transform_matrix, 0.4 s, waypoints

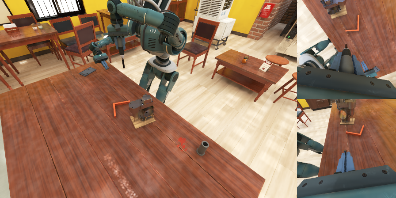R 414 -176 178, 0 81 -59, 100 5 7, 3. L 391 62 422, 0 1 -100, 72 -69 -1, 30. Base. Camera 802 780 766, -48 -53 -70, -75 66 1
right matrix: -0.088 0.996 -0.003 0.414 0.585 0.054 0.809 -0.176 0.806 0.069 -0.587 0.178; gripper: 0.003
left matrix: 0.690 0.724 0.001 0.391 0.724 -0.690 0.014 0.062 0.010 -0.009 -1.000 0.422; gripper: 0.030
base: 0.000 0.000 0.000

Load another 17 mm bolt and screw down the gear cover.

right matrix: -0.023 1.000 -0.003 0.385 0.271 0.010 0.963 -0.046 0.962 0.021 -0.271 0.226; gripper: 0.000
left matrix: 0.495 0.869 0.004 0.373 0.869 -0.495 0.008 0.006 0.009 0.000 -1.000 0.430; gripper: 0.000
